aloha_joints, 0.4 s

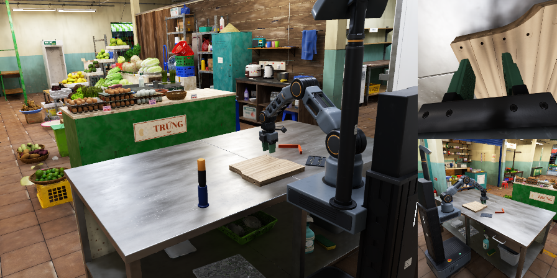R joints 9 47 81 -4 51 -96, 593 -92 836, -1 -6 -100, -100 0 1, 41. Torso joints 455. Base. Camera -700 1111 1415, 81 -51 -28, -54 -84 -4
[0.153, 0.825, 1.417, -0.064, 0.896, -1.676, 0.44, 0.455, 0.000, 0.000, 0.000]

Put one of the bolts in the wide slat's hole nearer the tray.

[0.156, 0.805, 1.507, -0.445, 0.931, -1.174, 0.28, 0.455, 0.000, 0.000, 0.000]
